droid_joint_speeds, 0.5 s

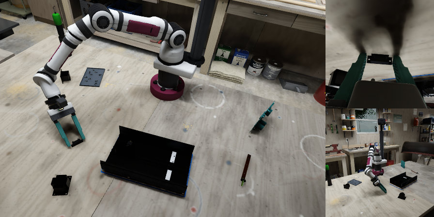R joints 42 65 72 23 72 31, 445 -204 776, 30 53 -79, -87 50 0, 44. Camera 760 214 1432, -67 -20 -72, -36 93 8

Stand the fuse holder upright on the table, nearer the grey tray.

[-0.01, -0.07, 0.04, -0.05, 0.00, 0.05, 0.59]
